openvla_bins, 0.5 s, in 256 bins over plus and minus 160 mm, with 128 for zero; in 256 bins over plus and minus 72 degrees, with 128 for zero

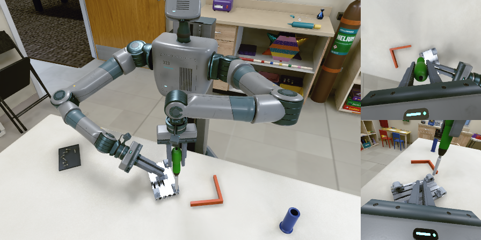R -84 221 1046, 86 49 13, -23 61 -76, 10. L -14 155 902, -1 78 63, -100 5 -8, 36. Base. Camera 889, 1 -78 -63

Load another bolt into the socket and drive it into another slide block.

128 128 128 128 128 128 19 128 127 127 128 128 128 53 128 128 128
